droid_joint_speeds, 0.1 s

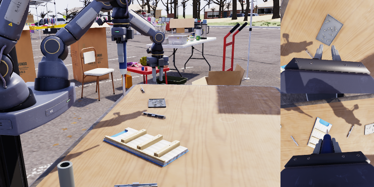R joints -46 41 -9 80 -10 72 43, 433 61 1078, -1 -1 -100, 1 100 -1, 31. L joints 18 42 -15 75 -10 55 -78, 508 454 909, -1 0 -100, 82 57 -1, 27. Torso joints 553. Base. Camera 738 -965 1231, -22 94 -27, 98 22 -4

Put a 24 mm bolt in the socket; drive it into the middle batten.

[-0.01, 0.01, 0.00, -0.02, 0.00, 0.01, 0.01, 1.00, -0.17, 0.06, -0.32, 0.05, 0.31, -0.09, 1.13, 0.91, 0.002, 0.000, 0.000, 0.00]
